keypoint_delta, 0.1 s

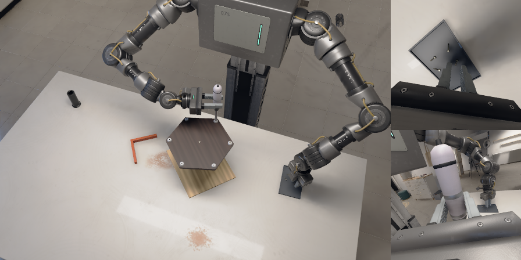R 70 1067 858, 100 0 -6, -6 -1 -100, 34. L 407 1373 638, 1 100 0, 41 0 -91, 19. Base. Camera 1402, -2 83 56, 100 3 0

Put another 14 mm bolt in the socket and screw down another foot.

R500503500498500466502500534 L500505501498499504501499495 B500500500
